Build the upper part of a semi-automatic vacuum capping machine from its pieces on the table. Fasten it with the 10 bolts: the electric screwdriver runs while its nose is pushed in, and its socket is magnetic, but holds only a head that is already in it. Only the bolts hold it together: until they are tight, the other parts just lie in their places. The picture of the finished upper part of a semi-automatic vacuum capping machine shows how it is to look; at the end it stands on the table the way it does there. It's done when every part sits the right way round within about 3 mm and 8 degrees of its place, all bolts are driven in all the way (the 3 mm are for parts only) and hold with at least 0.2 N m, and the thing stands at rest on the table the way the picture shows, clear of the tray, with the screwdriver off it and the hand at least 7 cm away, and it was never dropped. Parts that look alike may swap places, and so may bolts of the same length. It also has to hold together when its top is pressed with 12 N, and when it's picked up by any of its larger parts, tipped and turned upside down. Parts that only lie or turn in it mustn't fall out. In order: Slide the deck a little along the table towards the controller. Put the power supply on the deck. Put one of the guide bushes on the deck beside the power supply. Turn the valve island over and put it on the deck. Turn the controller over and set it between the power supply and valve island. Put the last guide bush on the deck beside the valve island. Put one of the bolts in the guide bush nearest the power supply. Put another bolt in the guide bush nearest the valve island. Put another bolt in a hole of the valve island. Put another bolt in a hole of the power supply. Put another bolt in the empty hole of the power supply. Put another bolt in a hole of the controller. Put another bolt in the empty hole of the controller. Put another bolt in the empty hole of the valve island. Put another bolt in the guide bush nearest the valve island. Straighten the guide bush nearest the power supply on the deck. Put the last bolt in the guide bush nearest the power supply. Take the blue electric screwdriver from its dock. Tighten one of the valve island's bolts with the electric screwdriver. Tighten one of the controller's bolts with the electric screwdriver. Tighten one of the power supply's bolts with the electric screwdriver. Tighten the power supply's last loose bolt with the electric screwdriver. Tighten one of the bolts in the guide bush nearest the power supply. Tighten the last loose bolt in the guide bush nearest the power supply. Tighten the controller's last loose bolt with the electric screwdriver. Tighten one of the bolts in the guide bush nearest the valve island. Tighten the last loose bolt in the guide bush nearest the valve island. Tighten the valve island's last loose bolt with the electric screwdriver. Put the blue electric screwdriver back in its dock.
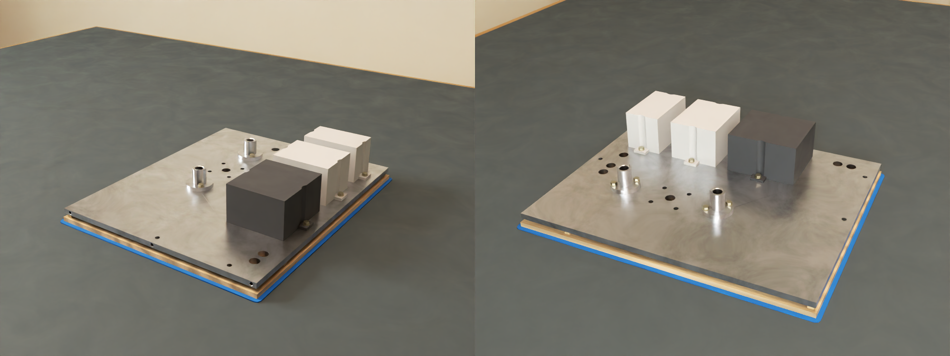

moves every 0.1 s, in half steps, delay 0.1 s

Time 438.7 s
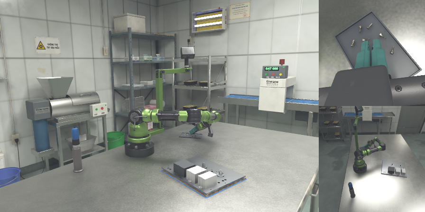C510 R551619648442561554571505571006e542568553

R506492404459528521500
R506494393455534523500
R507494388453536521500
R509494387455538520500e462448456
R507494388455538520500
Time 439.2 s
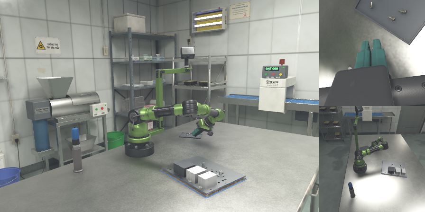C510 R553616623444569547582539541006e535554541

R506494390455540520500
R507494391453540518500
R507496391455540517500
R507496391456542515500e465460484
R507494388456544513500
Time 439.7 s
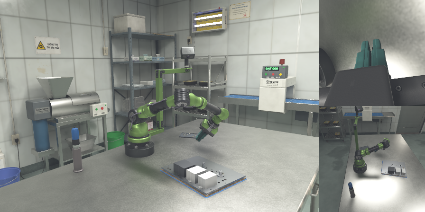C510 R554614593447577537579560489006e524540533

R507494388456544513500
R507496388456544513500
R509496390458544511500
R509496390458546508500e479480496
R506494390459546507500
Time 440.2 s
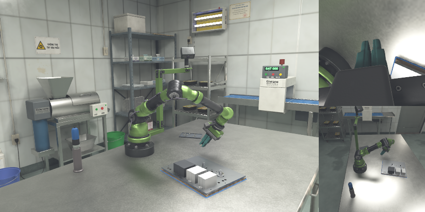C510 R556613563451583527556553437006e516531531

R506494390459546507500
R507494388460548506500
R509494390462548504500
R507494391460548503500
R503498398465544501500
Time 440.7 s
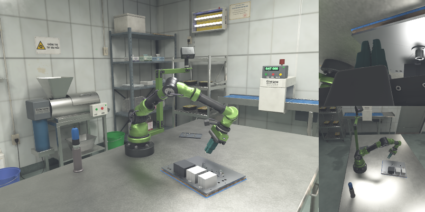C510 R557611534456588516517526405006e513528530

R502502408469540500500e496510487
R497514429475532500500
R492524458483522500500
R489528480492510500500
R490526493
